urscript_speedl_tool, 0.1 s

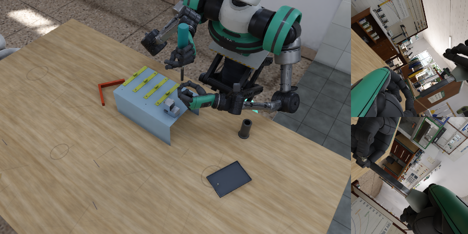R -26 616 700, -73 10 -67, 68 12 -72, 0, tips 15 52 119, 23 43 123, 5 36 118, -9 39 72, -22 37 69. L 13 747 746, -71 -22 66, 68 0 73, 0, tips 18 -40 106, 19 -52 108, 7 -44 67, -10 -41 60, -21 -41 54. Base. Camera 1013, -1 78 62, 100 1 0

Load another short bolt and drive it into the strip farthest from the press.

speedl(in_tool([0.000, 0.000, 0.000, 0.00, 0.00, 0.00]), a=5) # right
rq_move(255) # right
set_thumb([0.000, 0.000, 0.000]) # right
set_index([0.000, 0.000, 0.000]) # right
set_middle([0.000, 0.000, 0.000]) # right
set_ring([0.000, 0.000, 0.000]) # right
set_little([0.000, 0.000, 0.000]) # right
speedl(in_tool([0.000, 0.000, 0.000, 0.00, 0.00, 0.00]), a=5) # left
rq_move(255) # left
set_thumb([0.000, 0.000, 0.000]) # left
set_index([0.000, 0.000, 0.000]) # left
set_middle([0.000, 0.000, 0.000]) # left
set_ring([0.000, 0.000, 0.000]) # left
set_little([0.000, 0.000, 0.000]) # left
set_base([0.000, 0.000, 0.00])
